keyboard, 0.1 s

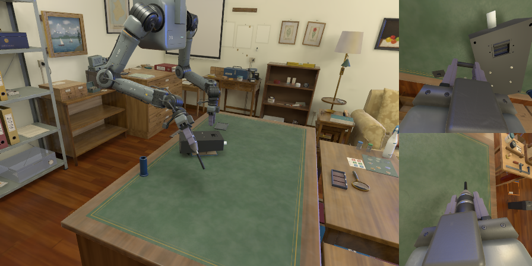R -7 473 993, 47 71 -53, -20 -49 -85, 37. L 111 581 1534, 2 100 -2, -32 -1 -95, 37. Base. Camera 750, 2 40 92, 100 -5 0

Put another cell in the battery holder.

R> x10 L> d1 r2 s21 q6 x10
